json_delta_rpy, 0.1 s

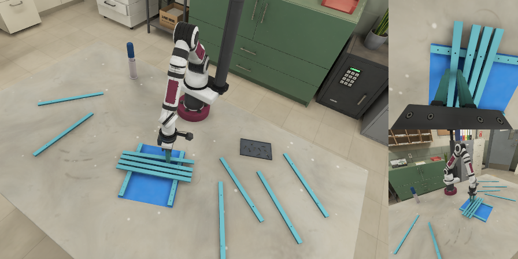R 330 88 28, -1 2 -100, 90 44 0, 17. Camera 809 436 902, -59 -30 -75, -54 84 9

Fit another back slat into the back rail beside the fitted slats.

{"arm": {"position": {"x": -0.6, "y": -0.7, "z": -0.4}, "grip": 0.00}}
